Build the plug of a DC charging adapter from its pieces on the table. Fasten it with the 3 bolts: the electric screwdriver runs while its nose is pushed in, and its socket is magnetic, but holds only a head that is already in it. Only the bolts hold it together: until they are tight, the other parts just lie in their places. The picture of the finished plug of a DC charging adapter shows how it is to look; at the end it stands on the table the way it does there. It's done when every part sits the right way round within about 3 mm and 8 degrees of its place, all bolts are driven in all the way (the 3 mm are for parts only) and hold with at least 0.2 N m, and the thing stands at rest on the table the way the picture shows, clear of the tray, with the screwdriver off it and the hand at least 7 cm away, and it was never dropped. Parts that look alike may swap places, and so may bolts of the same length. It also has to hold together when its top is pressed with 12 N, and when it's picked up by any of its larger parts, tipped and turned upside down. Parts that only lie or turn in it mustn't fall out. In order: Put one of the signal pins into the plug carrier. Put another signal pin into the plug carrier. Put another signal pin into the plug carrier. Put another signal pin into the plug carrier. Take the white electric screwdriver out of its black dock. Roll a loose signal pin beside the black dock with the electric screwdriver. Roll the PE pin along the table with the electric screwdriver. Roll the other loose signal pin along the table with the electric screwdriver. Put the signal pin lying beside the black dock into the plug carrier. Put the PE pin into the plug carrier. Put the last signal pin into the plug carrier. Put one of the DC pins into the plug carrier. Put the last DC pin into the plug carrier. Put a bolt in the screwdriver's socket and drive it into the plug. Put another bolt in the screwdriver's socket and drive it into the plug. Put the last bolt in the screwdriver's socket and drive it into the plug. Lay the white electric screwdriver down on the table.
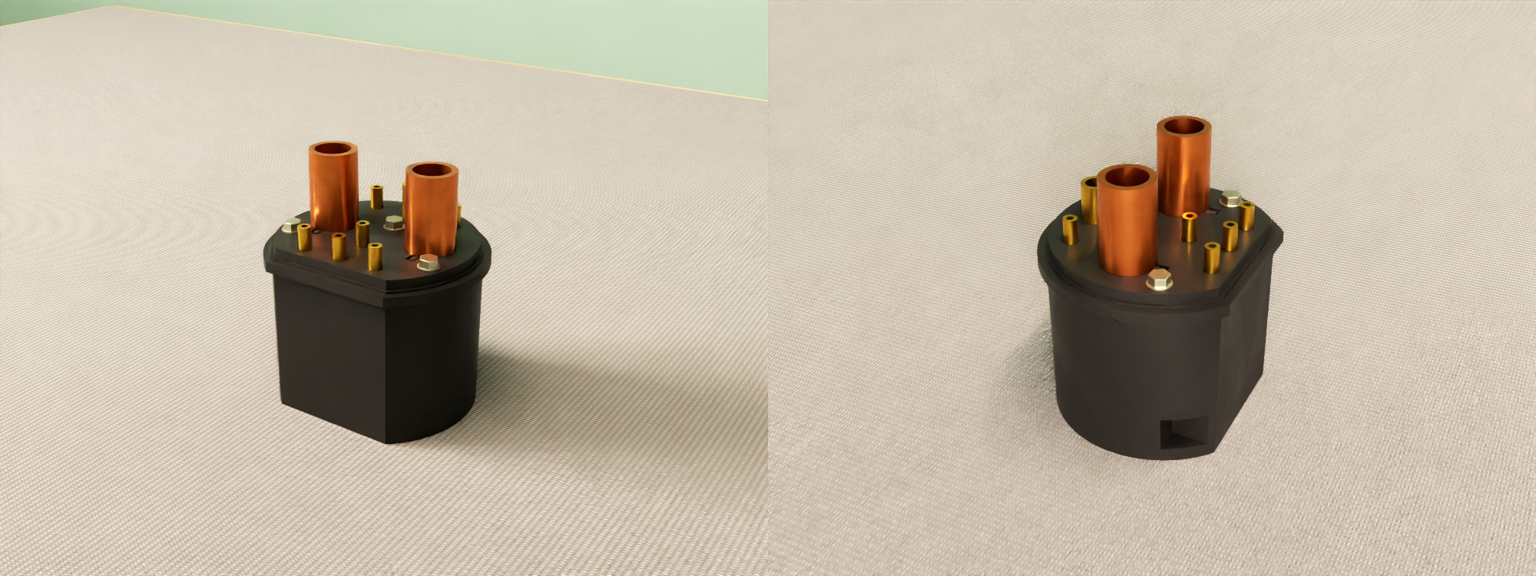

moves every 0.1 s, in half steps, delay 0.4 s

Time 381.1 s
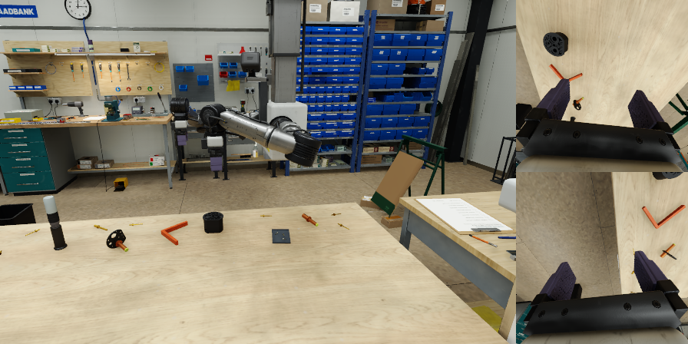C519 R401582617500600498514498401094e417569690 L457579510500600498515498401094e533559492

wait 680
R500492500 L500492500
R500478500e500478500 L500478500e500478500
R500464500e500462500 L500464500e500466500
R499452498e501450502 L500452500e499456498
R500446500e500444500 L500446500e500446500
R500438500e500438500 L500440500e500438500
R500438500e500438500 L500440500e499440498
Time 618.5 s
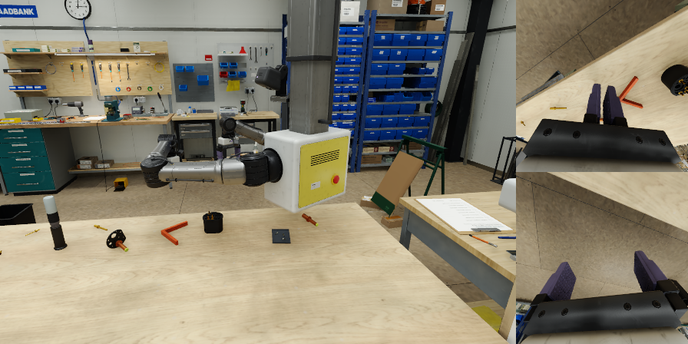C519 R457606629498600500420498440094e529593651 L387622600502600499584498447009e399588521

R500516500 L500516500e500516500
R500532500 L500532500e500534500
R500544500 L502544499e500546500
R500544500 L502544499e500544500
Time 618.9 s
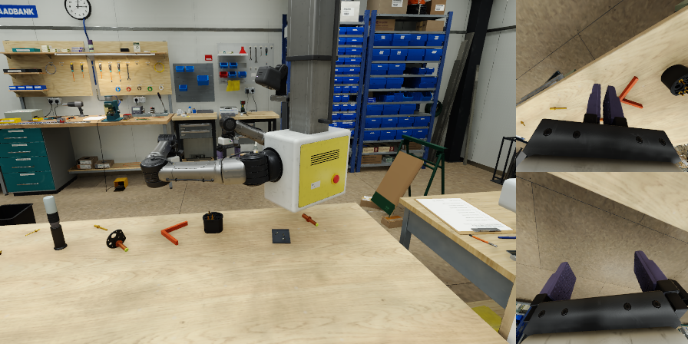C519 R457606629498600500420498440094e529593650 L387622601502600499584498447009e399588521

R500536500 L500536500
R500520500 L498520501e500520500
hold
hold
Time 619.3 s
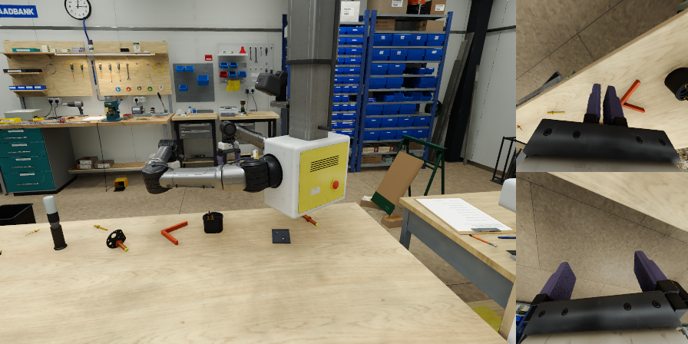C519 R457614629498600500420498440094e529599650 L387630600502600499584498446009e399594521

hold
hold
hold
hold
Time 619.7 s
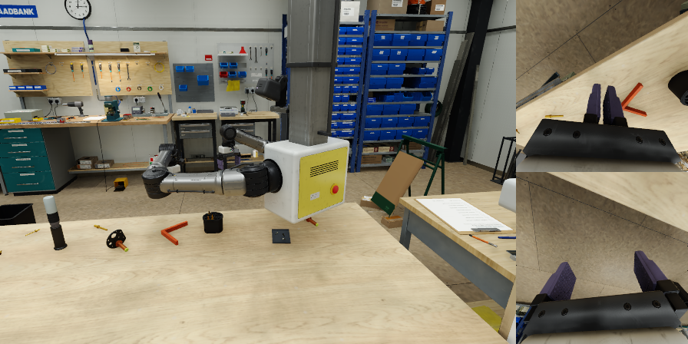C519 R457617629498600500420498440094e529604650 L387633600502600499584498446009e399599521

L500500500
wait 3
L496498497502498499540
L487496493503494498540
L473492485509490495540
L455486477514482492540
L441480469519476489540
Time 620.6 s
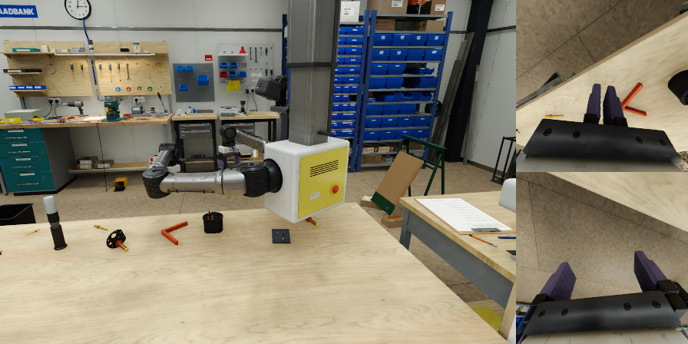C519 R457617629498600500420498440094e529604650 L387633601502600499584498447009e399599521

L438476466522472490540
L435476465523472492540
L433478466524472494540
L433480466524472494540
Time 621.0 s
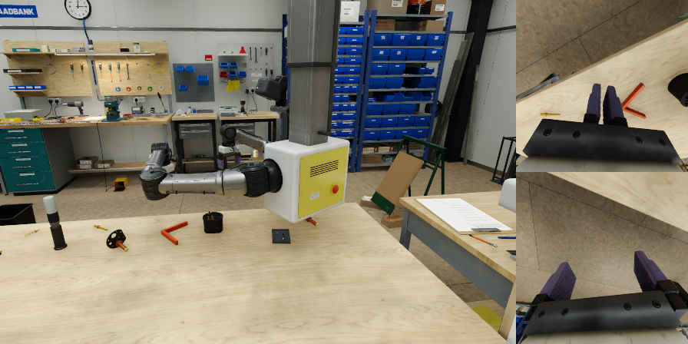C519 R457617629498600500420498440094e529604650 L380631597506600507589498455009e398598517

L430478466525472495540
L430478466526472497533
L432476465526472497500
L434478464525472500500
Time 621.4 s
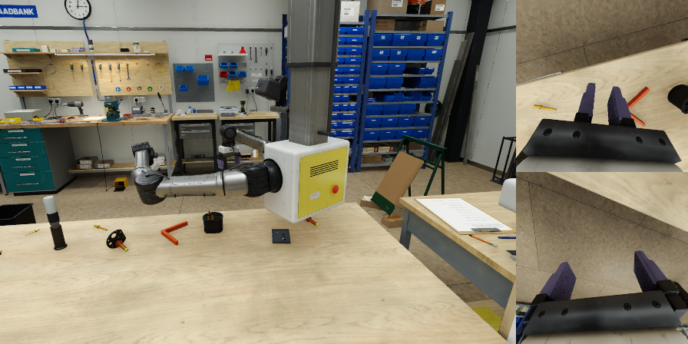C519 R457617629498600500420498440094e529604650 L366626590509596526597498475028e397598507

L434480464524472502500
L437486462524472502500
L442490461524472502500
L444490461525472504500
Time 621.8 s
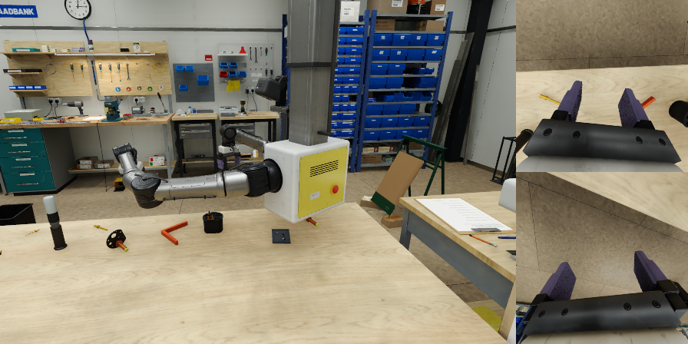C519 R457617629498600500420498440094e529604650 L351621582505589545600497495064e397598499

L447494459526472506500
L449498458524472507500
R500500500 L451502454523472508500
L455506452524472510500
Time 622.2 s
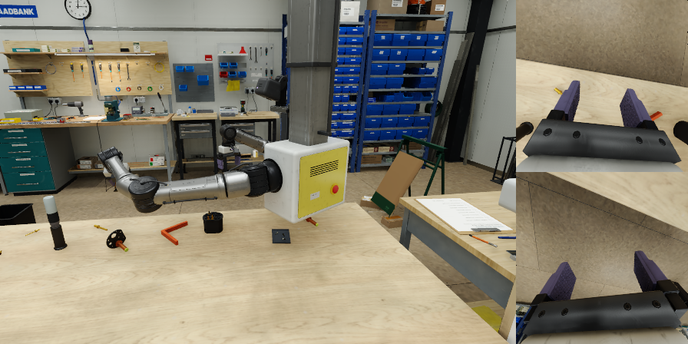C519 R457617629498600500420498440094e529604650 L337618574492579561599498516066e398599491

L458510450522472511500
L462512448522472511500
L465516446521472513500
L466520443522472515500
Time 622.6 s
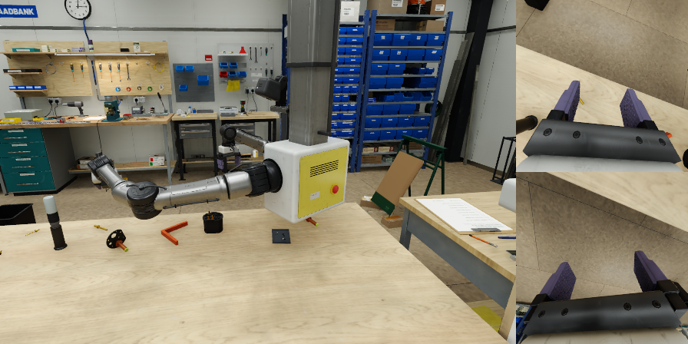C519 R457617629498600500420498440094e529604650 L326618565474566570593498536066e400600482

L469522444520472516500
L469524444519472517500
L470526441519472517500
L474524446516474516500
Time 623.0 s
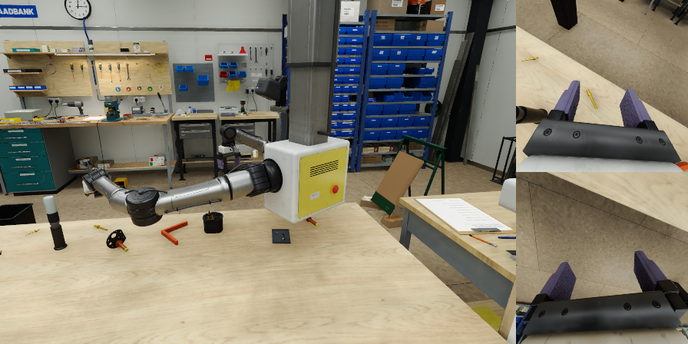C519 R457617629498600500420498440094e529604650 L318621554454551573584498554066e403601472

L483518461511482512500
L489512476507488508500
L490510483506490506500
L493508483506492506500
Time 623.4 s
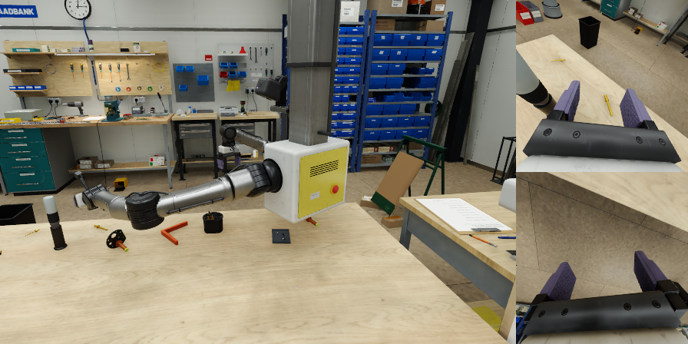C519 R457617629498600500420498440094e529604650 L311626541434534567571499571066e407600464

L492510482506490506500e508532493
L490510478505488509500
L487510473506486510500
L483514466508486510500
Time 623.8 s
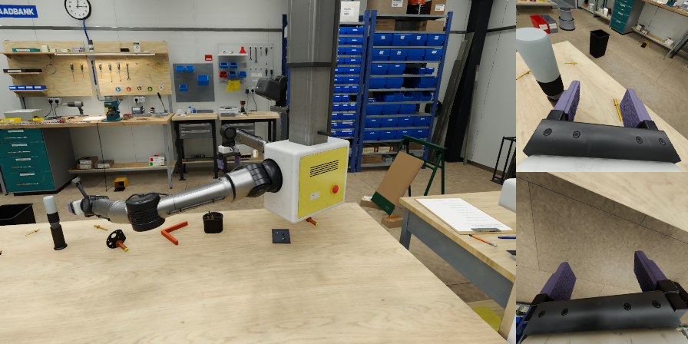C519 R457617629498600500420498440094e529604650 L309629536427526563565499576066e408601461

L482514464509486511500
L483516461508482514500
L482524451510476517500
L483526450510476517500
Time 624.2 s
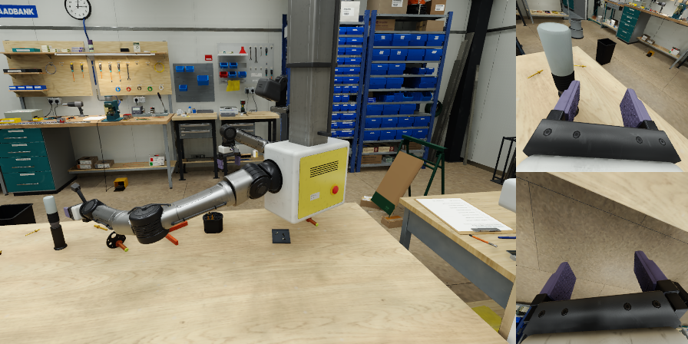C519 R457617629498600500420498440094e529604650 L307631531420519557558499582066e410610460

L490522462506482515500
L493510479503490510500
hold
L496498497501498502500
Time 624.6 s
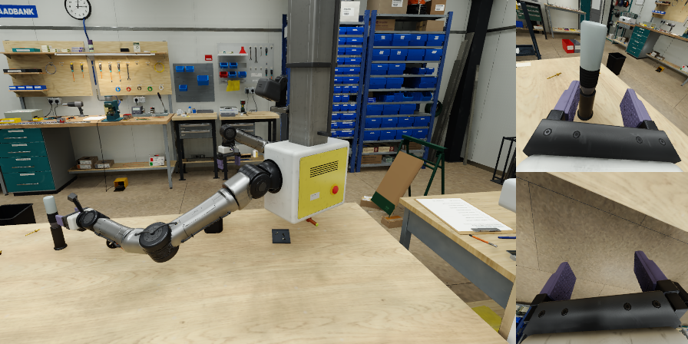C519 R457617629498600500420498440094e529604650 L303636521411506546546499589066e415629463

hold
hold
hold
hold
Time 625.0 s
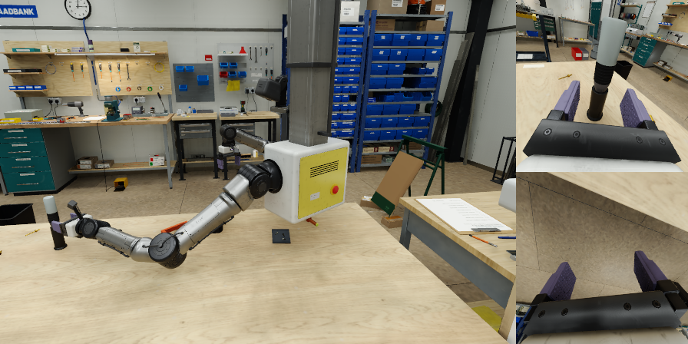C519 R457617629498600500420498440094e529604650 L301638517408500540540499592066e419641468

hold
hold
L501500502
hold
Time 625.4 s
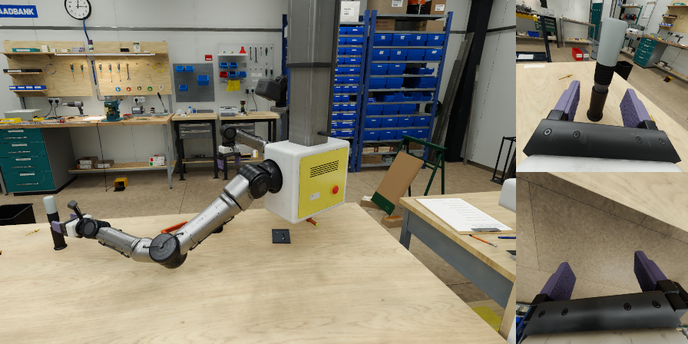C519 R457617629498600500420498440094e529604650 L301638517408500540540499592066e419641469

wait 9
L497500502500500500486
L490500506
L479500512
L466500517
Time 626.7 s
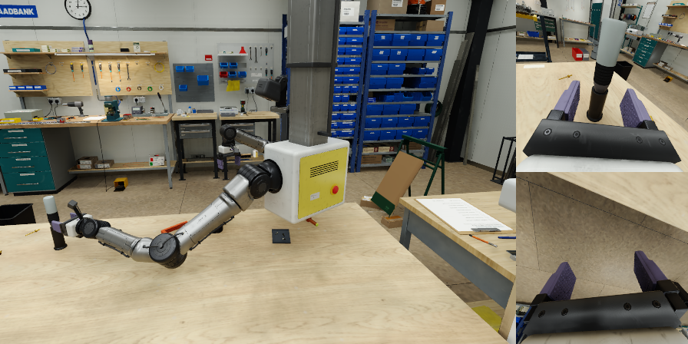C519 R457617629498600500420498440094e529604650 L301638517408500540540499592066e419641469

L457500522
L456500520500500500489
L459500516
L459502516
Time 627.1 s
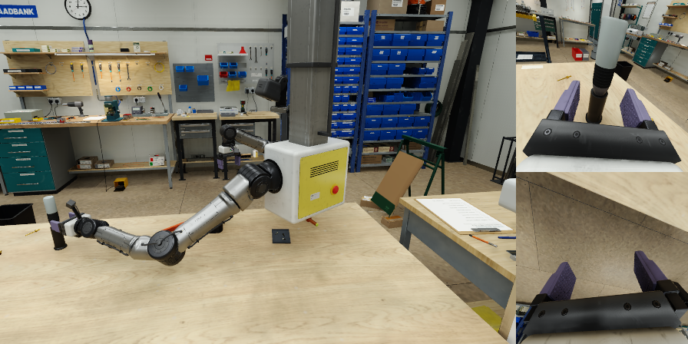C519 R457617629498600500420498440094e529604650 L298638519408500540540499592063e417640471

L464502513e466448542
L474500510
L482498501
hold
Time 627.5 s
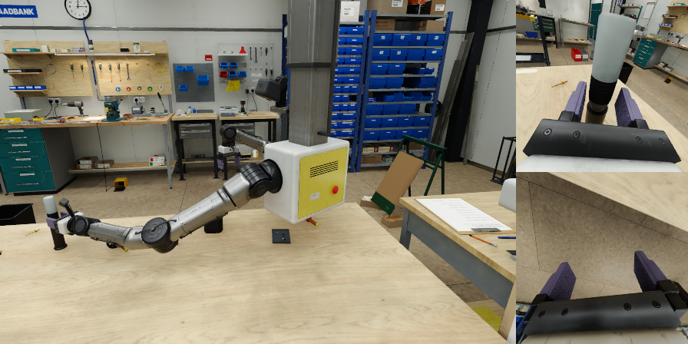C519 R457617629498600500420498440094e529604650 L289638524408500540540499592048e410633481

L498500501
hold
L501500502500500500460
L500502500500500500460
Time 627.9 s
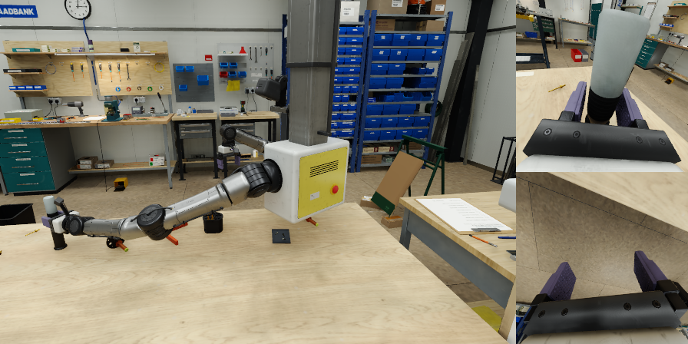C519 R457617629498600500420498440094e529604650 L284638525408500540540499592048e404624488

L500502500499500498460
hold
L500498500500500500460
L500500500500500500490
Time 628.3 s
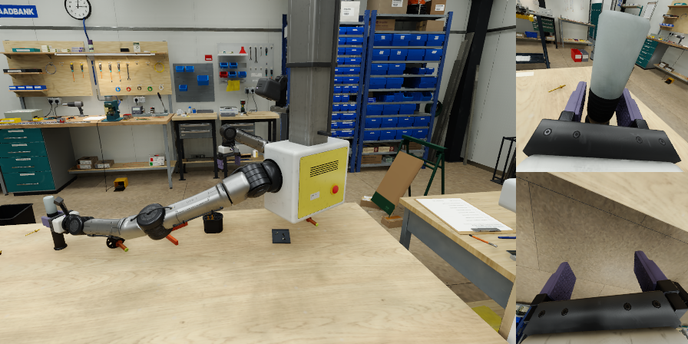C519 R457617629498600500420498440094e529604650 L284638525408500540540499592048e404624489

L500500500500500500490
L500500500500500500490
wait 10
R500492500 L500492500
R500480500e500480500 L500480500e500482500
R500468500e501464502 L500464500e500466500
R498458501e503456501 L498452501e501454502
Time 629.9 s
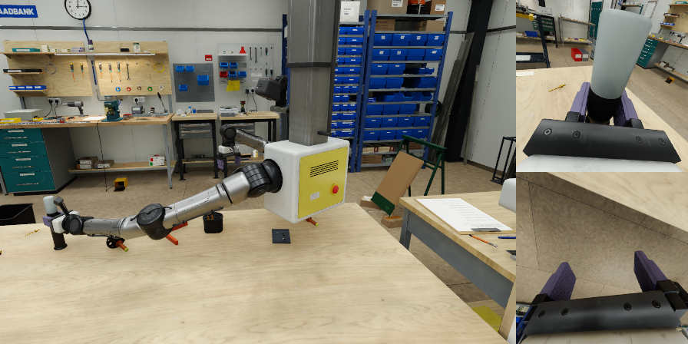C519 R457617629498600500420498440094e529604650 L284638525408501540540499592038e404624489

R498450501e500450500 L498446501e500448500
R497440499e500440500 L499436498e501438502
R497436499e500434500 L499432498e500432504
R500432500e502432499 L499428498e502424508
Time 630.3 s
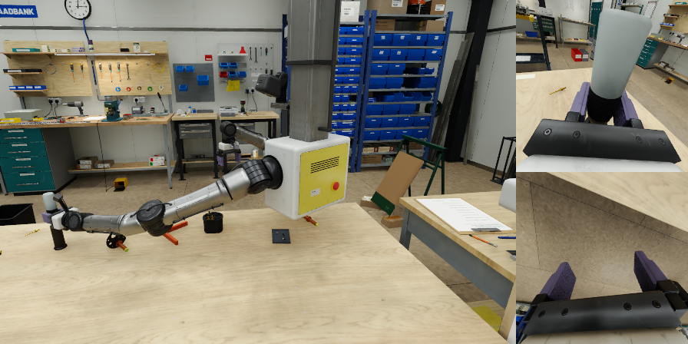C519 R457612629498600500420498440094e529599651 L284633525408501540540499592038e404620488

R500430500e502430499 L500426500e504422511
R498432501e503432496 L502430499e506424515
R498436501e502434495 L503434498e507426521
R499442498e502442495 L503440498e509432525
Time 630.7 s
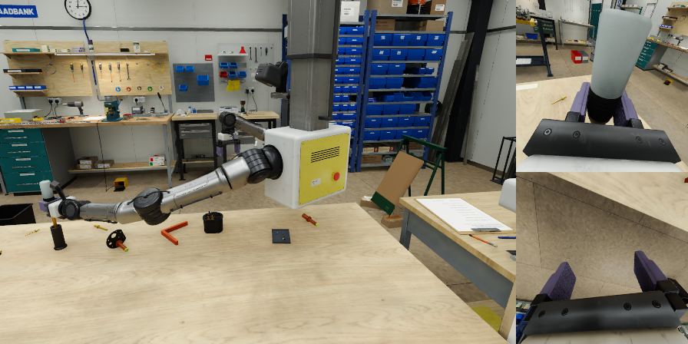C519 R457599629498600500420498440094e528587651 L283620525408500540540499592038e404608487

R500450500e503450496 L503446498e511440528
R500462500e503460496 L504458500e510450531
R500474500 L504472500e511462533
R500486500 L503484498e510476531
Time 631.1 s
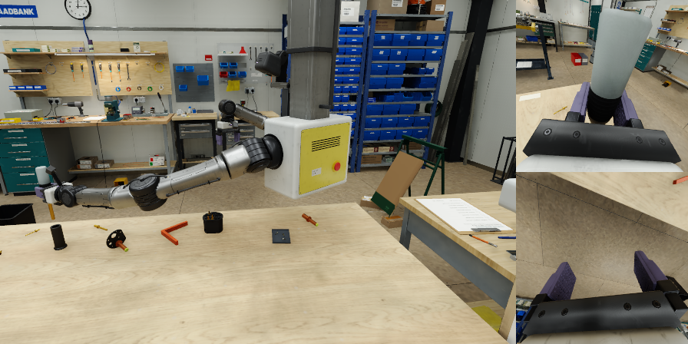C519 R457584629498600500420498440094e528572651 L283606526408500540540499592038e403594485

Re502498495 Le509486525
Le505492518
hold
hold
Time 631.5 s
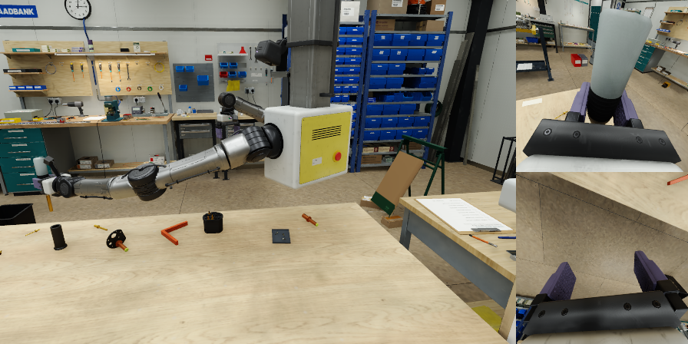C519 R457577629498600500420498440094e529563651 L283598525408500540540499592038e403585485

hold
hold
hold
hold
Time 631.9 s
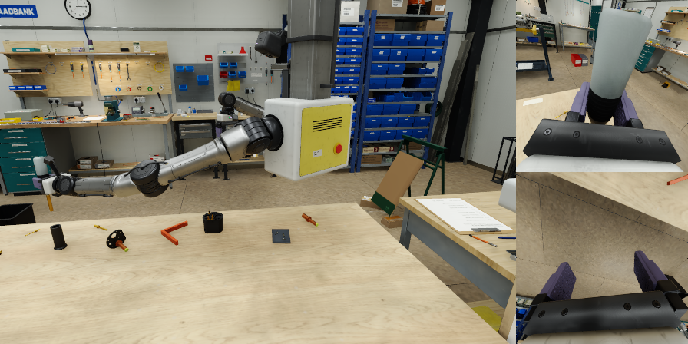C519 R457577629498600500420498440094e529562651 L284598525408501540540499592038e404583489

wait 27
R498500501500500500472
R497498506501496502500 L507496508500502500500
R493496516505492504500 L518494515500504500500
R490496531509486509500e515472515 L534490529501510502500
R484496545514478513500e523458521 L553486541501516502500
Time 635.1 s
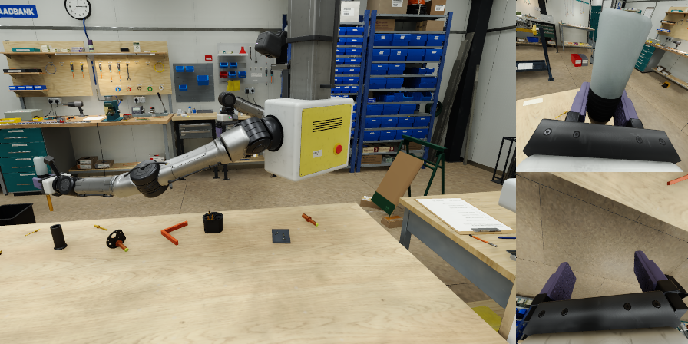C519 R457577629498600500420498440094e529562651 L284598525408501540540499592038e404583488

R485494552515472515500e528458521 L568482552500518500500
R486494545512468514500 L576482558500520500500e533536456
R488498532509466511500e519488514 L579480559501522502500
R492502518504466507500 L582484560500524500500
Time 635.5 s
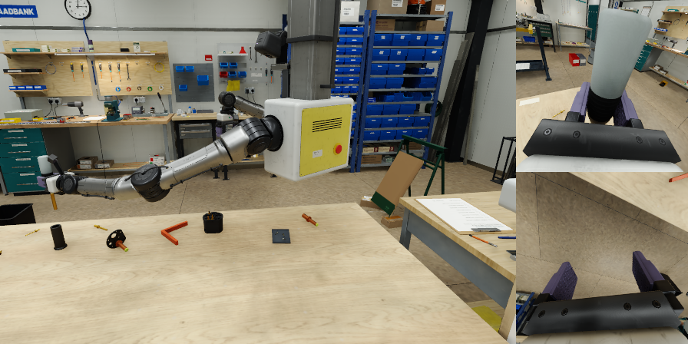C519 R456576633495600503424498435084e530560652 L288597529410500543543499590038e406587484

R497496506503464505500 L581474558501524502500
R496500500501462502500 L577478560501524502500
R499504498500464500500 L577482560500522500500e514496481
R501502497499464503500 L579480559500522500500
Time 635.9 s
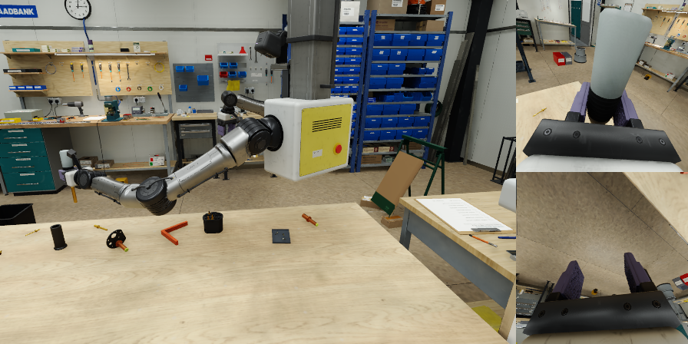C519 R453576642484598510442499419066e535555656 L304594540417501556556499583038e413596475

R501502497501464502500 L580480561502524499500
R500504496500464500500 L581480563502524499500
R498500497500464500500 L583478562500522500500
R499500498501462502500 L583484562500522500500
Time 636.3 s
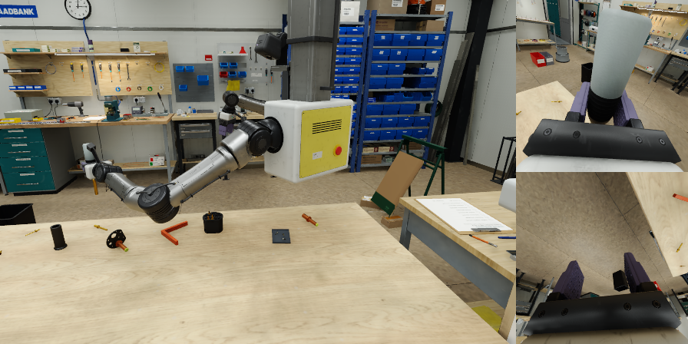C519 R452576643480598506466499406066e537554657 L321590552427500569569500573038e417597468

R501502497499462503500 L583488563500524500500
R500502496498464501500 L583492562500524500500e497492502
R500502496500464500500 L582494560501524502500
R499502498501464502500 L583500559502524499500
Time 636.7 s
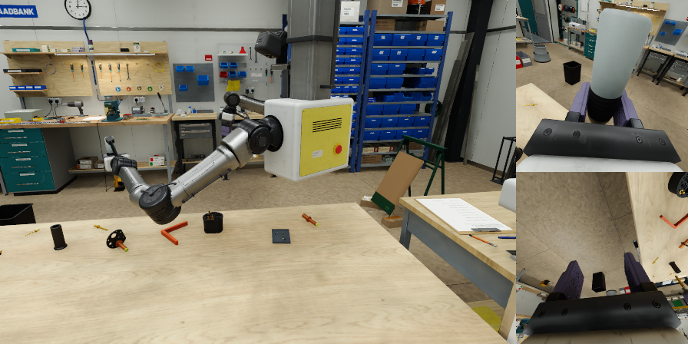C519 R452576642479598500493499400066e538555658 L339585565439500579579499561038e418597466

R502502499500464500500 L586504560502522499500
R501500497498464501500 L586504560500522500500e494506517
R501500497498464501500 L583506562500524500500
R501502497500464500500 L578508562500524500500
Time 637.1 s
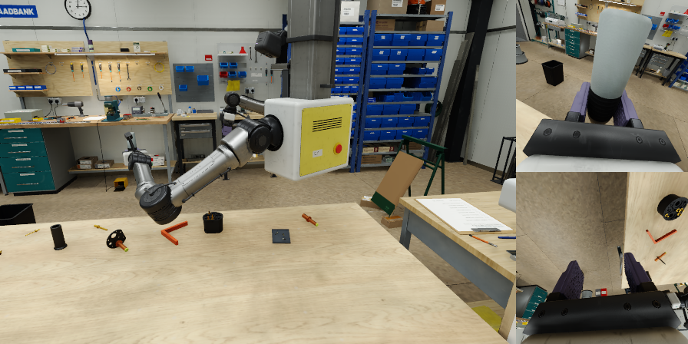C519 R452576641479598494521498402066e539556658 L357584577454500589589500546038e418597467

R501502497501470502500 L580512561500522500500
R502502499500480500500 L582516560500522500500
R502502499500490500500 L581518558500522500500e491504533
L579520555500522500500
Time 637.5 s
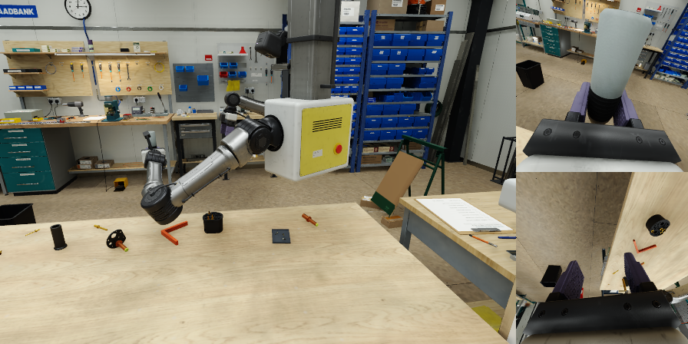C519 R452577640481597488547498412066e539557658 L376585590469500595595499531038e417599471

L578522553500522500500
L580524554502522499500
L581526555502522499500
L580526554500522500500
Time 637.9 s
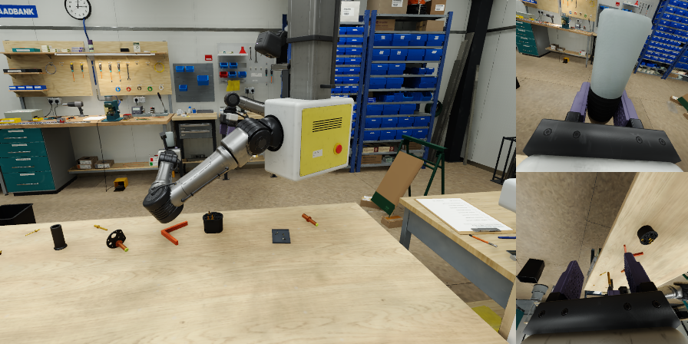C519 R453577639483597485561498421066e539557658 L393589603485500599599499515038e416601478

L580524554500522500500
L581522555500522500500
L581520555500522500500
L583520554500522500500
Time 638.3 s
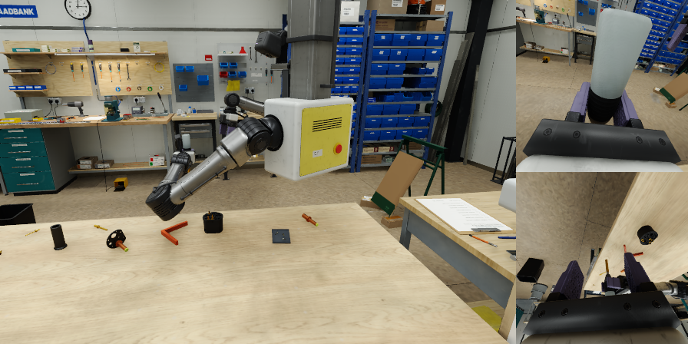C519 R453577639482597485561499421066e539557658 L411594614501499600600499499038e415604487

L582522553500522500500
L580526549500522500500
L575524548500520500500
L569520546500518500500
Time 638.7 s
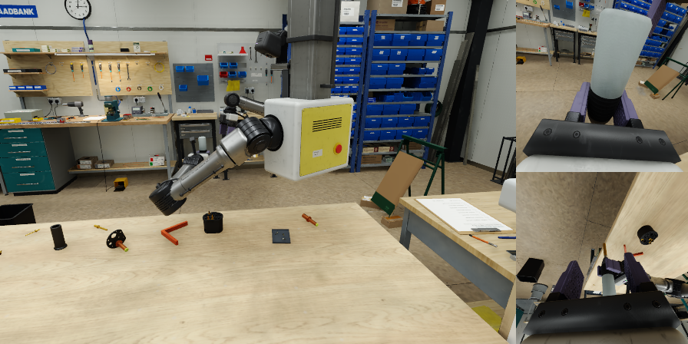C519 R453577639482597485561499421066e539557658 L429599626518499598598499482038e414605499

L553516537498514501500
L533510525498510501500e498490538
L516504512
L506500503500502500500
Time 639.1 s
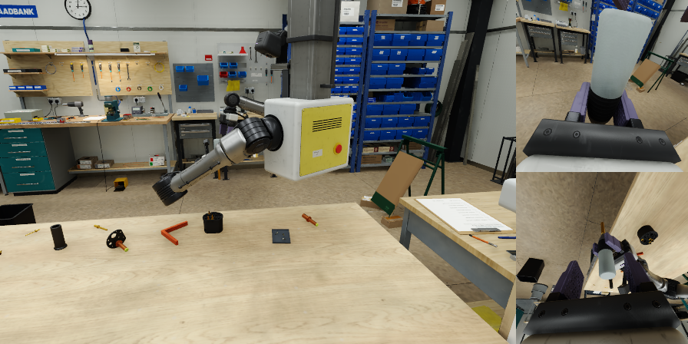C519 R453577639482597485561499421066e539557658 L446605636533499594594499467038e413602514

hold
L498498501
hold
hold
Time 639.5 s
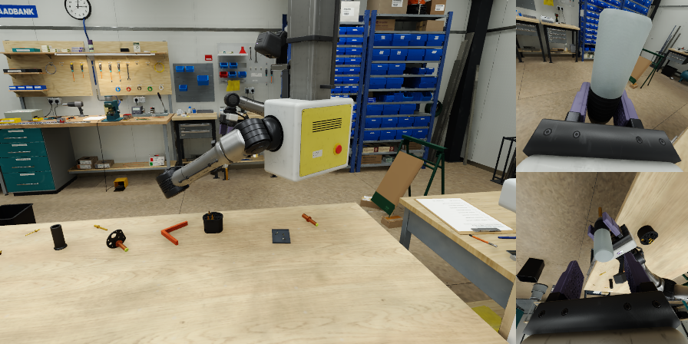C519 R453577639482597485561499421066e539557658 L454608642540500592592499460038e413600522

hold
B500500502
B500499507
B501499513
B502499518
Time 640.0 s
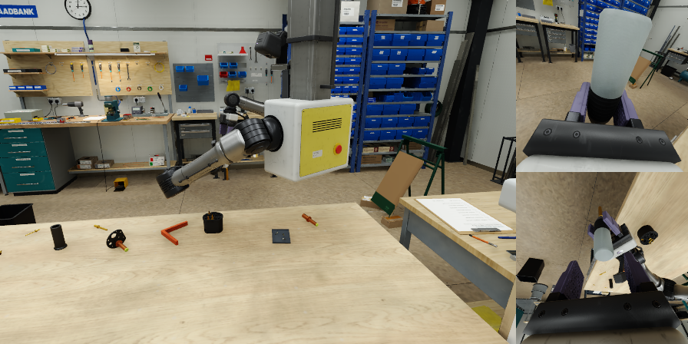C519 R453577639482597485561499421066e539557658 L455608642541500591591499459038e412600522

B502499523
B503499529
B504498534
B504497539
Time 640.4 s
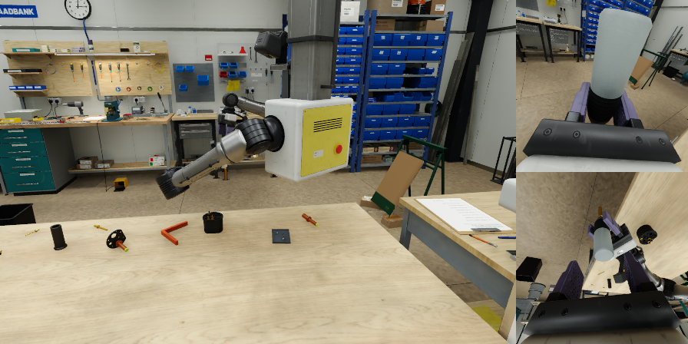C519 R450577637483597484563499422066e536557658 L452608640538500592592499462038e413600520

B504496544
B505496548
B506496553
B506495557
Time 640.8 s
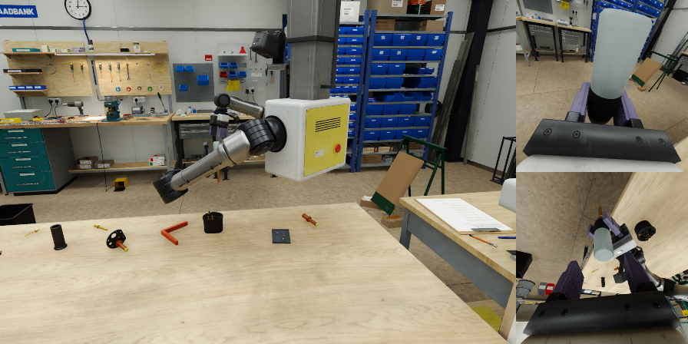C519 R440577630484597483570499428066e525557658 L442608633529500596596499471038e414600510

B506494561
B507493565
B507491569
B507490571
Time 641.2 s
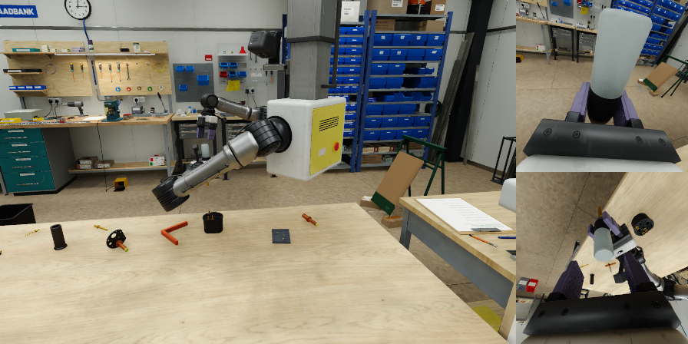C519 R427577616487597481580499440066e507557657 L428607619515500599599499485038e418600495

B508490574
B508488578
B507487580
B506486582
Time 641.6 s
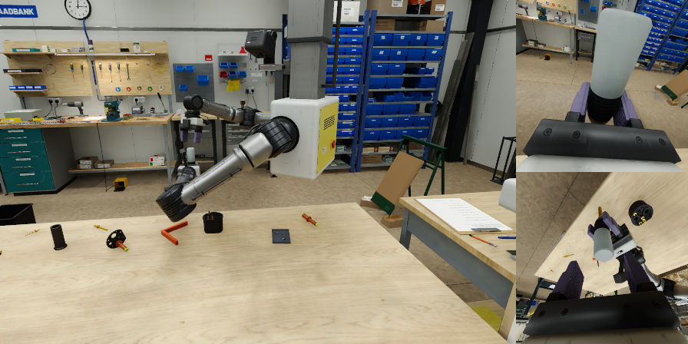C519 R413577596491597479590499457066e484557652 L413607599495500600600499505038e428600476

B506485583
B506484584
B504483585
B503483586
